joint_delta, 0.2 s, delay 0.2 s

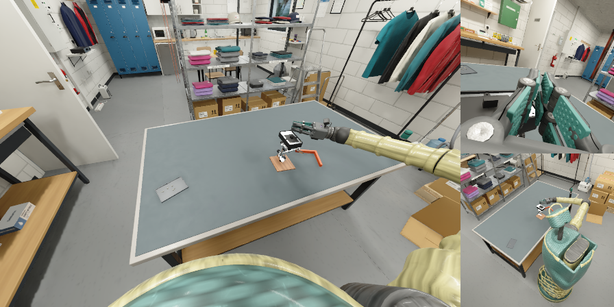R joints 101 79 61 90 19 -53 66, 772 -480 246, 50 87 3, 87 -50 0, 7. Torso joints 594. Base. Head -10 42. Camera 133 -16 689, 73 -13 -67, -17 -99 0

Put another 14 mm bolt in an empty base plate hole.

R491491498485509491490499 B500500500 E499500
